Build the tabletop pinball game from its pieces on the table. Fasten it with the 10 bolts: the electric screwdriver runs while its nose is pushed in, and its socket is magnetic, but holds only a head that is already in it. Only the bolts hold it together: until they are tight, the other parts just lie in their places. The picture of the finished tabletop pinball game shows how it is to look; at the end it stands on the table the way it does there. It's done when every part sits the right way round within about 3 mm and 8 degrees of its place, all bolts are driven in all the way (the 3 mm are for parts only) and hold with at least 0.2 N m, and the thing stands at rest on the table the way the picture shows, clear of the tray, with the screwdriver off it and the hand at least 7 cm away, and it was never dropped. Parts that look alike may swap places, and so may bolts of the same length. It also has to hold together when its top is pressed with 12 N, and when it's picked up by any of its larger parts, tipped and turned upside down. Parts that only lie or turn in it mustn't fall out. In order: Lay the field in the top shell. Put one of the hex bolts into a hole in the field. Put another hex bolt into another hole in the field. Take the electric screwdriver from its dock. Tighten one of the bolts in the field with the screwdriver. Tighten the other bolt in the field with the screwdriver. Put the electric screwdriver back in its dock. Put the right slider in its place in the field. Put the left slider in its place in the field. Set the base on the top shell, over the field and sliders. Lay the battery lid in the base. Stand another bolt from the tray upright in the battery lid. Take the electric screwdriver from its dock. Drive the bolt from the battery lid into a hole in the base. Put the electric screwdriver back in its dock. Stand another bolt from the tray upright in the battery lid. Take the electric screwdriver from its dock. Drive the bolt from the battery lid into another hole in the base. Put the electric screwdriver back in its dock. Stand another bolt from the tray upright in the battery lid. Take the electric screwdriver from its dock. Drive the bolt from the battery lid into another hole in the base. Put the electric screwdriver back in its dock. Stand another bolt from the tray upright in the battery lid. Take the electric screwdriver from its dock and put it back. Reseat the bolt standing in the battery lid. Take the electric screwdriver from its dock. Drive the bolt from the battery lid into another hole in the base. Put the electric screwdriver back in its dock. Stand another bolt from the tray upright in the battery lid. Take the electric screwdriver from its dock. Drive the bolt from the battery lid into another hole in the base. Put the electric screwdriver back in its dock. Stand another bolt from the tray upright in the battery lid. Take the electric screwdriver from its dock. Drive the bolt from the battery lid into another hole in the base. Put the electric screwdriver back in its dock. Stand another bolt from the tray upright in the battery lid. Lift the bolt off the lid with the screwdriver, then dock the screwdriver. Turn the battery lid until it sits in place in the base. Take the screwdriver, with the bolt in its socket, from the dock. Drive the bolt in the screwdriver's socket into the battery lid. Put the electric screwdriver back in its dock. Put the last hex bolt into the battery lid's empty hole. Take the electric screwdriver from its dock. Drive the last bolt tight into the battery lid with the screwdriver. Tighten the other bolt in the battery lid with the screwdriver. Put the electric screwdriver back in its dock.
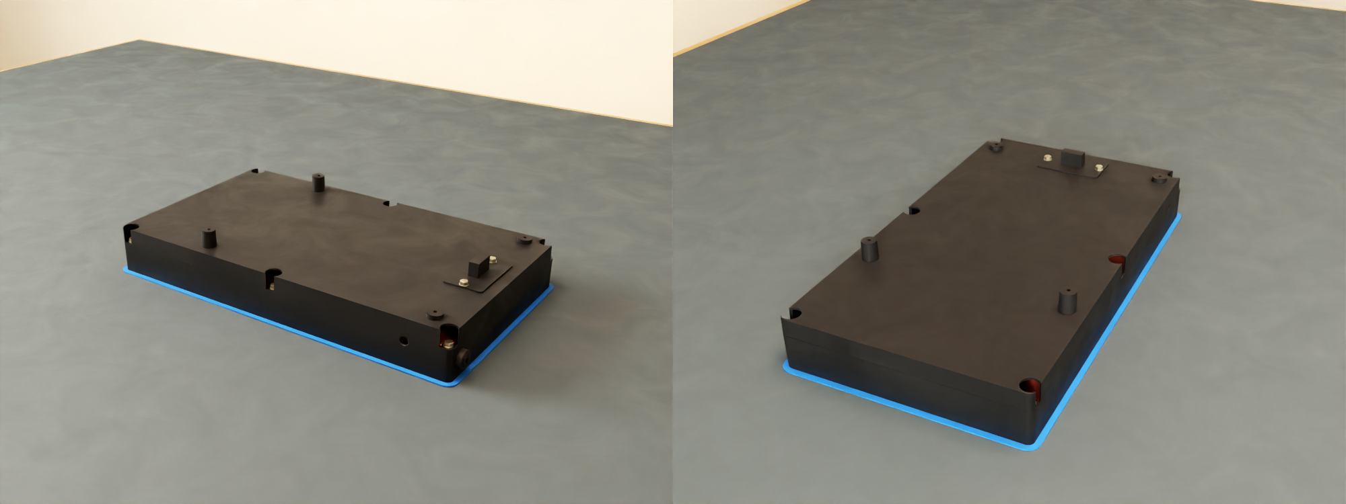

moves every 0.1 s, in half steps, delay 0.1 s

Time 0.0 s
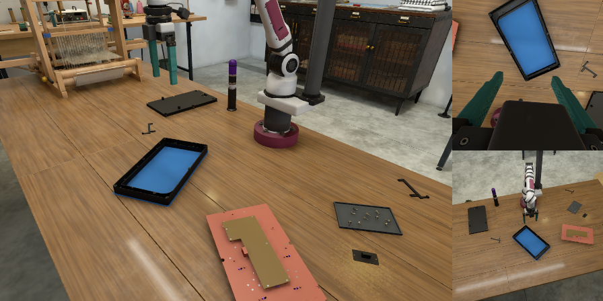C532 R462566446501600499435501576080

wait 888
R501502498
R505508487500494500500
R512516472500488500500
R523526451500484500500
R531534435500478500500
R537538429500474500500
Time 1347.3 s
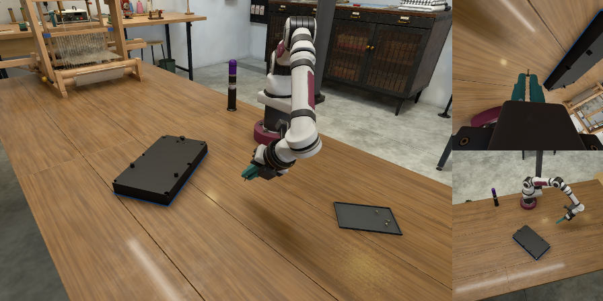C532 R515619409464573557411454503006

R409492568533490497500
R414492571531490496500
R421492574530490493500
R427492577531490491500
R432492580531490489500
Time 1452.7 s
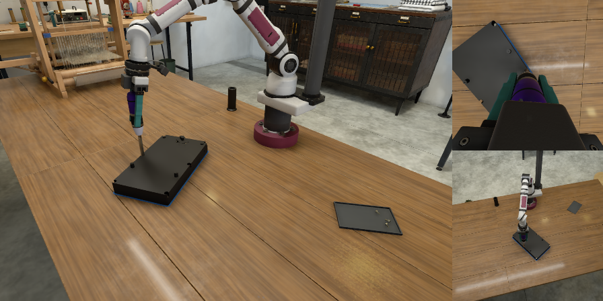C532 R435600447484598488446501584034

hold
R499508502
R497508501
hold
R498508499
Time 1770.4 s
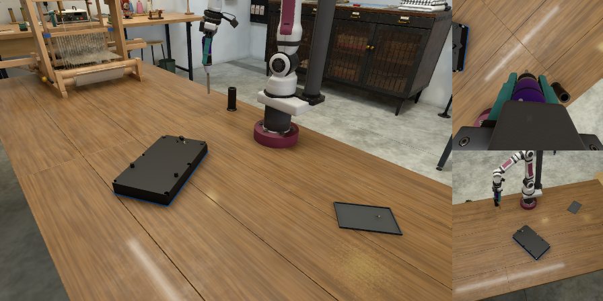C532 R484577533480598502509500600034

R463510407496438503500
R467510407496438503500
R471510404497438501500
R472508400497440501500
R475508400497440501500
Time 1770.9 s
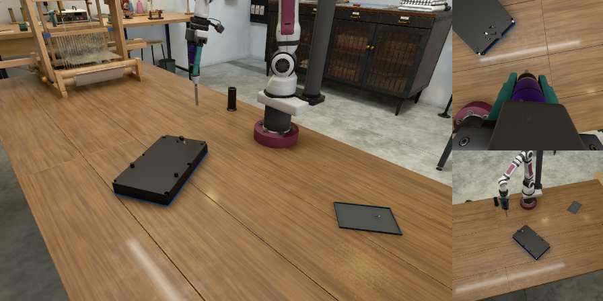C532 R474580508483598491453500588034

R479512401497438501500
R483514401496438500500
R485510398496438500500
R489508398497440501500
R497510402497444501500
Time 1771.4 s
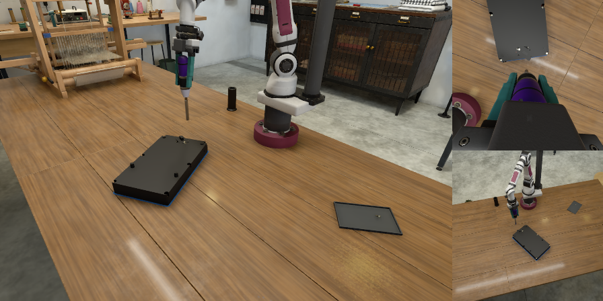C532 R468583480491598482412501548034

R501512420497454501500
R501522451497472501500
R500524478498486499500
hold
hold
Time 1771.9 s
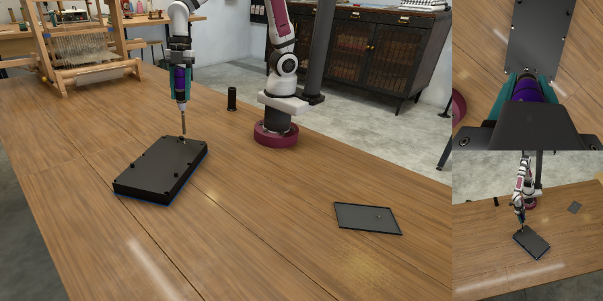C532 R468588465497598480402502520034

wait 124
R500500500
R498512504499500502500
R495524509497500501500
R496526507
R500524504
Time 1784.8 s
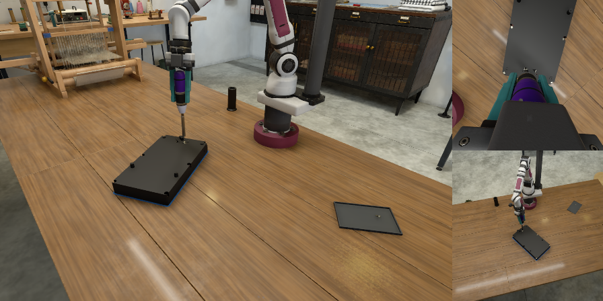C532 R467591466497598479402501520034

R500516500
R500508500
R500504500
R499504502
hold
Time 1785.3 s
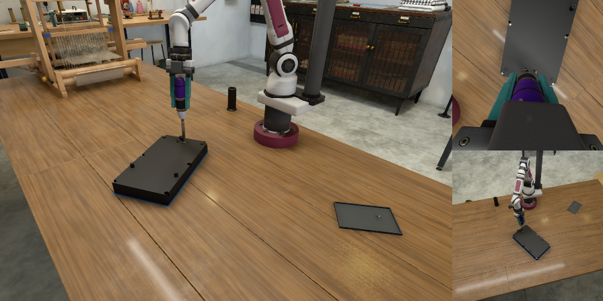C532 R467596466497598478402501520034

hold
hold
hold
hold
R500502500
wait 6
R503502499500492500500
R504502497500470500500
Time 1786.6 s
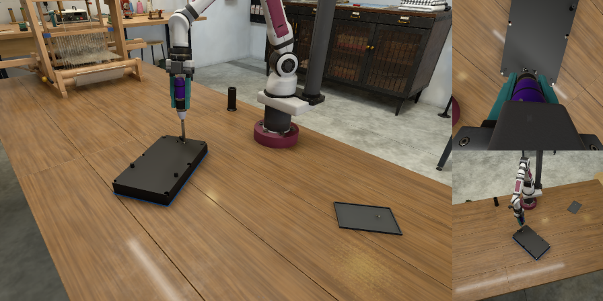C532 R467596467497598478402501520034

R506500496500452500500
R506500496500444500500
R503502499500462500500
R500502500500506500500
R497502501500540500500
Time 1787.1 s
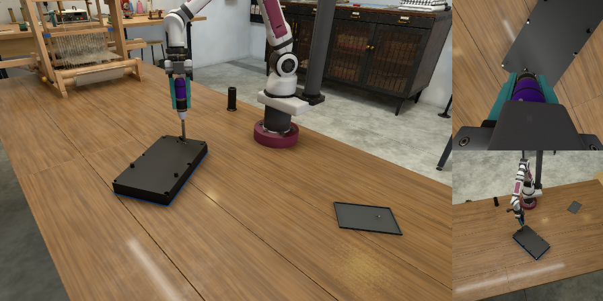C532 R468596466504598478401501486034

R496500500500554500500
R496500500500556500500
R497504501500554500500
R497504501500554500500
R500498500500490500500
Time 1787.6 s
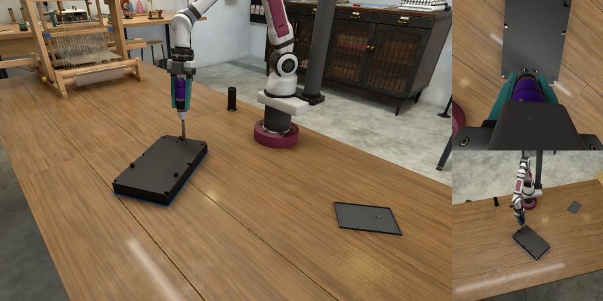C532 R467596466493598479406501535034

hold
hold
R500500500500500500500
hold
R500498500
hold
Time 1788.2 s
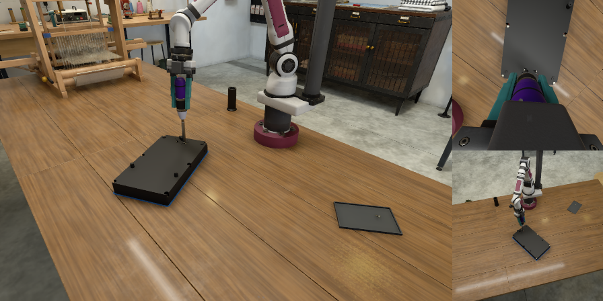C532 R467596466495598478403501526034

R500500500500502500500
R498500499500506500500
R498500499500510500500
R500502500500516500500
R500502500500516500500
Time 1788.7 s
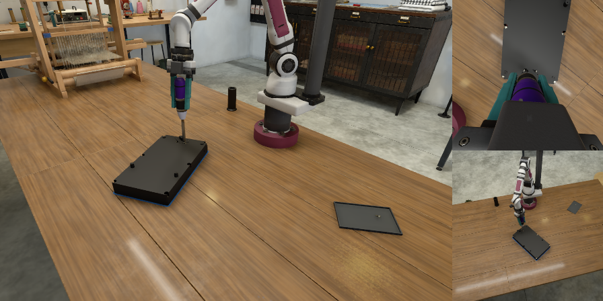C532 R467596466494598479405501532034

R500502500500514500500
R500502500500520500500
R499502502500536500500
R499502502500528500500
R501502498501490498500
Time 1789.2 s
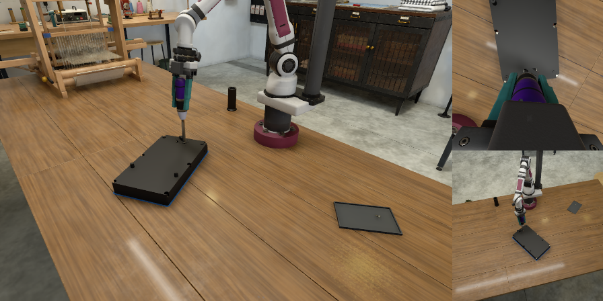C532 R467596467489597481415501553034

R504500497501458498500
R504500497500446500500
R503500499500454500500
R503500499500476500500
R500500500
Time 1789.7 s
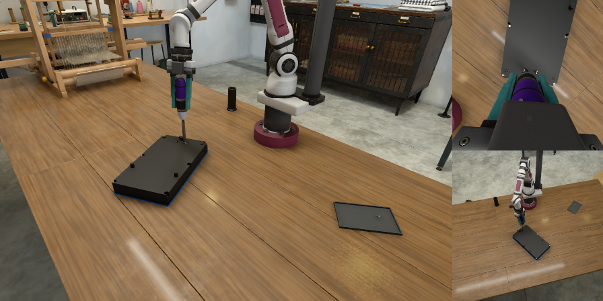C532 R468596466496598479402501522034

hold
hold
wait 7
R500500500500490500500
R501502498500468500500
R503502499500450500500
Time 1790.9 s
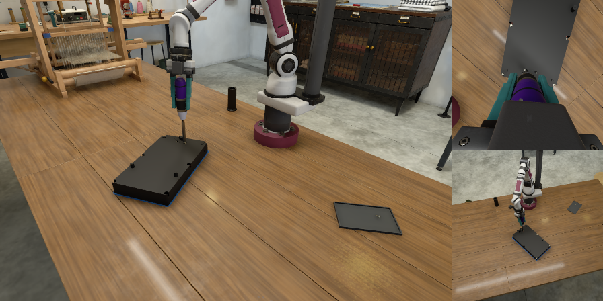C532 R468596466497598478402501518034

R504502500500444500500
R504502502499466502500
R500502500499510502500
R496502498500542500500
R496500500500554500500
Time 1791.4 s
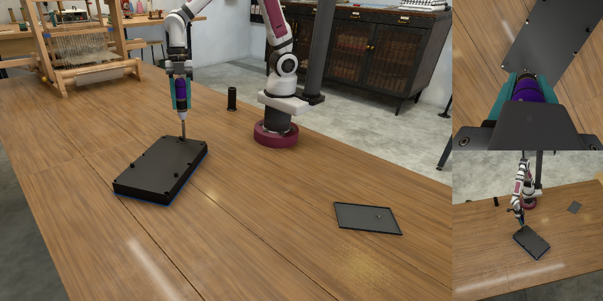C532 R468596466503598478400501490034

R496502500500556500500
R496502500500556500500
R497500501500554500500
R496500503498554499500
R497500501498534499500
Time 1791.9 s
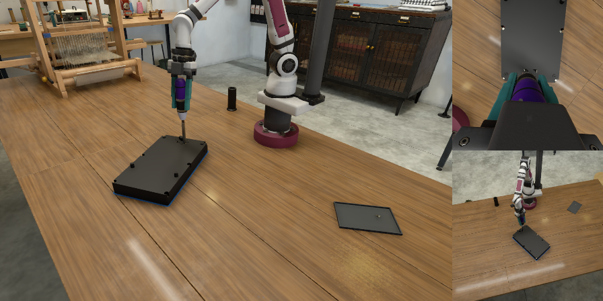C532 R467596466492598480409501541034

R500498500500490500500
R504498497500456500500
R504498497500446500500
R503498499500456500500
R503498499500478500500
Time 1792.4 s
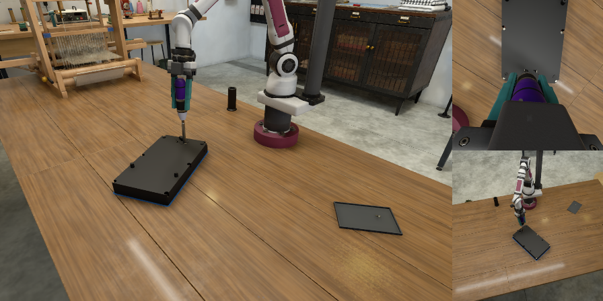C532 R467596466494598479405501530034

R500498500500494500500
hold
R500498500
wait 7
R500496500
R500490500
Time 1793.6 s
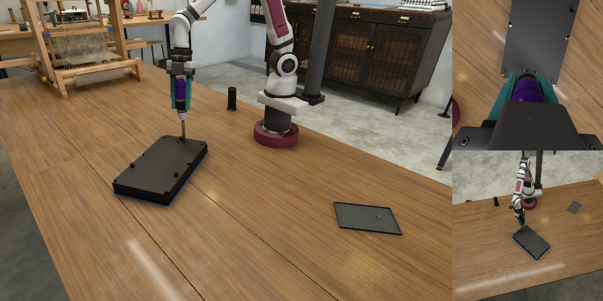C532 R468596466496598478402501521034

R500482500
R499474502
R499470502
R501472503
R503476504
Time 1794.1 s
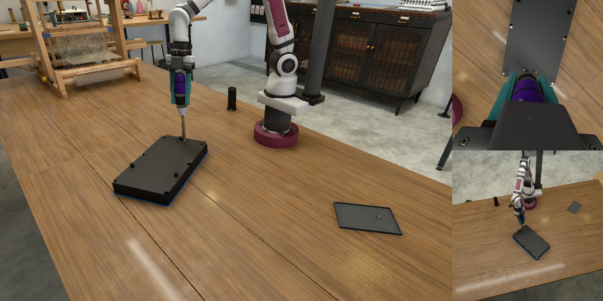C532 R468591466496598478402501521034

R501486503
R500494500
hold
hold
hold
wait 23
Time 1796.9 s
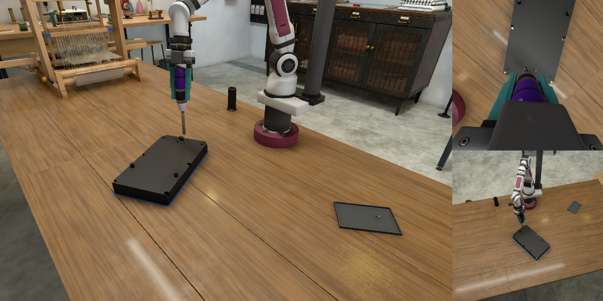C532 R468588466497598478402501521034

hold
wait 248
R500496504500502500500
R498492517500510500500
R498488535500522500500
R499482558500538500500
